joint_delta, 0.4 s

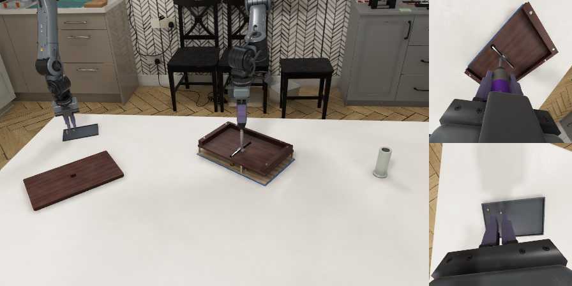R joints -28 45 -28 56 -27 -16 44, -23 -523 44, -20 -4 -98, -16 99 0, 12. L joints -1 7 -20 84 -34 -79 -53, 371 127 190, 0 0 -100, -96 30 0, 35. Torso joints 746. Base. Camera 1465 -169 812, -83 15 -54, 20 98 -5

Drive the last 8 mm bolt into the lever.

R501484491461519524480500 L502503496493503507500490
